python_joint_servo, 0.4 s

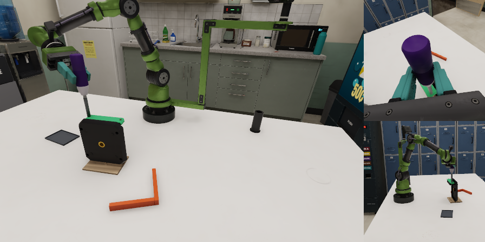R joints 30 20 -14 94 16 124 14, 382 -103 299, 31 83 -47, 94 -35 0, 35. Camera 877 353 468, -86 -22 -47, -26 96 3
arm.servo_j([0.530, 0.344, -0.252, 1.649, 0.278, 2.159, 0.242])
arm.gripper.move(0.035)

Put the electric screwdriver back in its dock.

arm.servo_j([0.530, 0.349, -0.250, 1.654, 0.283, 2.155, 0.238])
arm.gripper.move(0.025)
